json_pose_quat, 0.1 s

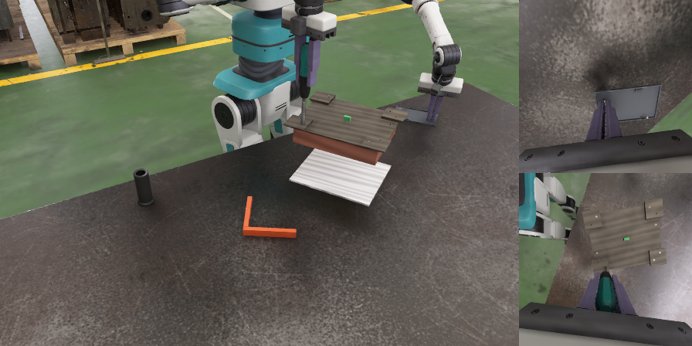R 406 -290 322, 0 3 -100, 100 -6 0, 27. L 515 294 18, -11 24 -96, -93 -38 1, 4. Base. Camera 1045 -1125 802, -56 58 -59, 72 69 0
{"right": {"position": [0.406, -0.290, 0.322], "rotation": [0.008, -0.728, -0.686, -0.010], "gripper": 0.027}, "left": {"position": [0.515, 0.294, 0.018], "rotation": [0.070, -0.822, 0.554, 0.113], "gripper": 0.004}, "base": [0.000, 0.000, 0.000]}

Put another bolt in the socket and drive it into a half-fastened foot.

{"right": {"position": [0.406, -0.289, 0.322], "gripper": 0.000}, "left": {"position": [0.515, 0.294, 0.015], "rotation": [0.026, -0.804, 0.592, 0.044], "gripper": 0.007}, "base": [0.000, 0.000, -0.001]}
